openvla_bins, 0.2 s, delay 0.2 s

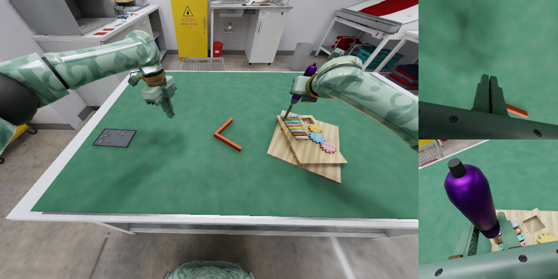R 339 -179 526, 19 -18 97, 97 19 -15, 31. L -147 -97 527, 15 69 71, 41 -70 59, 2. Base. Head 0 50. Camera 456, 0 -65 -76

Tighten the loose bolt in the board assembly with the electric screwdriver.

128 128 128 128 128 128 1 128 128 128 128 128 128 0 128 128 128 128 128
